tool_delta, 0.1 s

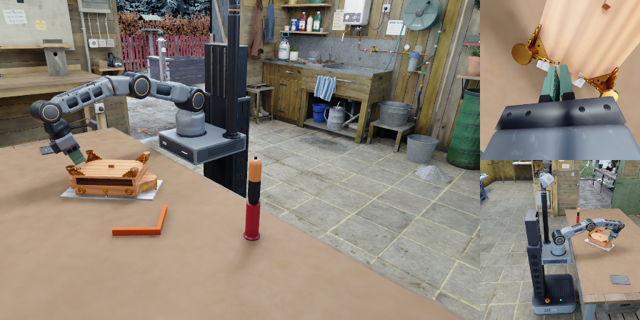R -547 440 1023, 29 93 22, 58 1 -82, 6. Base. Camera 549, 1 39 92, 100 -3 0

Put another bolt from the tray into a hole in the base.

R499500505500500500494 B500500500
